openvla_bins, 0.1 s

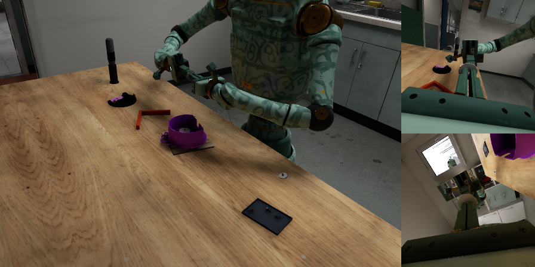R -39 -226 1232, 57 43 -70, 15 78 60, 1. L -28 -211 1210, -57 -43 70, 82 -26 51, 5. Base. Camera 649, 2 -86 -52

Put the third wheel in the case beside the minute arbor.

128 128 128 128 128 128 0 128 128 128 128 128 128 44 128 128 128
